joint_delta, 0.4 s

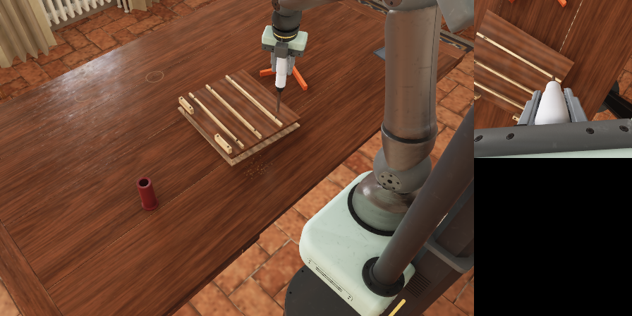R joints -6 11 -17 114 -2 51 51, 472 -88 246, 6 -10 -99, -87 -50 0, 34. Torso joints 488. Base. Camera -118 625 963, 47 -43 -77, -68 -74 0

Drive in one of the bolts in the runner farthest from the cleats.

R496508503514502479507490
